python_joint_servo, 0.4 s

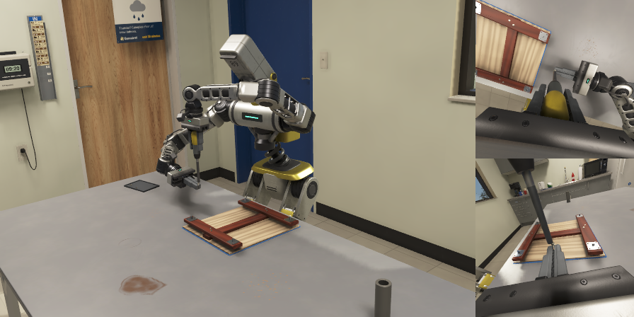R joints 47 42 -63 95 -48 45 -79, 439 -11 876, 0 97 -23, 100 0 0, 2. L joints 122 11 -104 83 -59 88 67, 434 -1 1038, 1 0 -100, 0 -100 0, 34. Torso joints 342. Base. Camera 1623 1410 1529, -68 -68 -29, -70 72 -5
right.servo_j([0.815, 0.730, -1.093, 1.656, -0.841, 0.793, -1.378])
right.gripper.move(0.002)
left.servo_j([2.123, 0.192, -1.808, 1.446, -1.030, 1.528, 1.175])
left.gripper.move(0.034)
torso.move(0.342)
base.move(0.000, 0.000, 0.000)

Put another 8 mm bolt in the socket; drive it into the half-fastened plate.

right.servo_j([0.817, 0.730, -1.093, 1.657, -0.841, 0.793, -1.376])
right.gripper.move(0.000)
left.servo_j([2.118, 0.195, -1.811, 1.441, -1.036, 1.527, 1.167])
left.gripper.move(0.000)
